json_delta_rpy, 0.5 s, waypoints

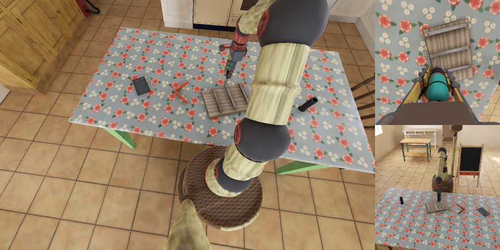R 562 -268 953, 0 0 -100, -96 28 0, 34. Base. Camera 34 169 1623, 38 -13 -92, -31 -95 0

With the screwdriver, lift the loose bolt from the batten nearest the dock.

{"arm": {"position": {"x": -1.4, "y": 64.7, "z": -3.3}, "rotation": {"roll": 0.3, "pitch": 0.1, "yaw": 0.0}, "grip": 0.00}, "base": {"forward": -0.1, "left": -0.1, "turn_left": 0.0}}
